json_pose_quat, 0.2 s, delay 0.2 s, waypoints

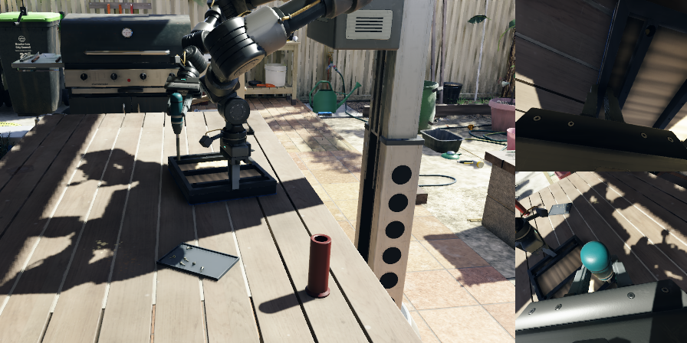R 545 -53 197, 24 74 -63, 95 -30 0, 36. L 384 166 46, 0 0 -100, 25 -97 0, 13. Base. Camera 453 1439 543, -10 -93 -34, -99 10 2
{"right": {"position": [0.545, -0.053, 0.197], "rotation": [0.253, -0.727, -0.534, -0.349], "gripper": 0.036}, "left": {"position": [0.384, 0.166, 0.046], "rotation": [0.000, 0.992, 0.126, -0.001], "gripper": 0.013}, "base": [0.000, 0.000, 0.000]}

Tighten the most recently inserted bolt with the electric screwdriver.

{"right": {"position": [0.544, -0.053, 0.201], "rotation": [0.264, -0.711, -0.556, -0.341], "gripper": 0.000}, "left": {"position": [0.383, 0.166, 0.047], "rotation": [-0.002, 0.992, 0.124, 0.002], "gripper": 0.000}, "base": [0.000, 0.000, -0.001]}
